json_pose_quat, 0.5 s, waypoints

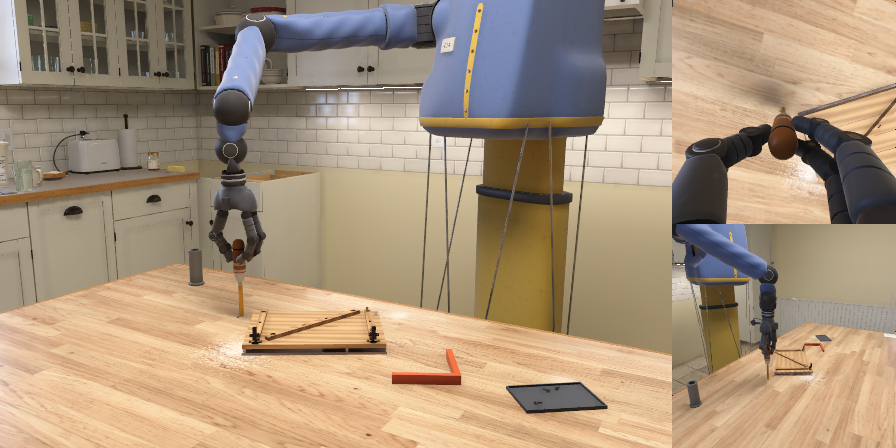R 830 -60 163, -4 0 -100, -61 79 2, 18, tips 0 -25 175, 15 18 177, -15 13 176. Base. Camera 1419 1311 523, -53 -83 -19, -84 54 0
{"arm": {"position": [0.830, -0.060, 0.163], "rotation": [0.018, 0.321, -0.947, -0.004], "gripper": 0.018, "thumb": [0.000, -0.025, 0.175], "index": [0.015, 0.018, 0.177], "middle": [-0.015, 0.013, 0.176]}, "base": [0.000, 0.000, 0.000]}

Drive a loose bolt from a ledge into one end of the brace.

{"arm": {"position": [0.835, -0.072, 0.163], "rotation": [0.018, 0.321, -0.947, -0.003], "gripper": 0.003, "thumb": [0.000, -0.005, 0.167], "index": [0.015, -0.003, 0.168], "middle": [-0.015, 0.005, 0.172]}}
